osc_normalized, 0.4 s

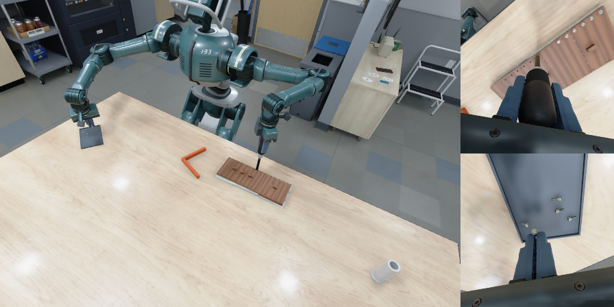R 502 -344 807, -21 -23 -95, 84 -54 -5, 2. L 287 450 927, 1 1 -100, 73 68 1, 33. Base. Camera 1007 639 1612, -64 -29 -71, -49 87 9

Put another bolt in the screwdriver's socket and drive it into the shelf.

[-0.106, 0.522, 0.087, 0.305, -0.011, 0.100, 1.00, 0.002, 0.000, -0.018, 0.000, 0.000, 0.000, 1.00, 0.000, 0.000, 0.000]
